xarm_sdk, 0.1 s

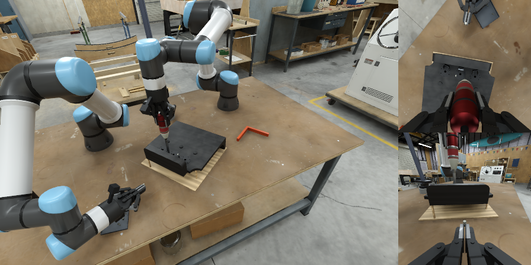R 557 -269 89, -49 84 -23, 87 50 0, 2. L 417 -107 274, 1 -1 -100, -72 -69 0, 37. Camera 1076 -218 724, -72 29 -63, 41 91 -5
right.set_servo_cartesian([557.3, -269.3, 88.6, -179.7, -77.0, 119.7])
right.set_gripper_position(21)
left.set_servo_cartesian([417.0, -107.3, 274.2, -180.0, -0.4, -46.3])
left.set_gripper_position(370)

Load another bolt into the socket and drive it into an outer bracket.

right.set_servo_cartesian([557.2, -269.2, 88.7, -179.6, -77.0, 119.6])
left.set_servo_cartesian([417.0, -107.3, 282.2, -180.0, -0.5, -46.3])
left.set_gripper_position(270)
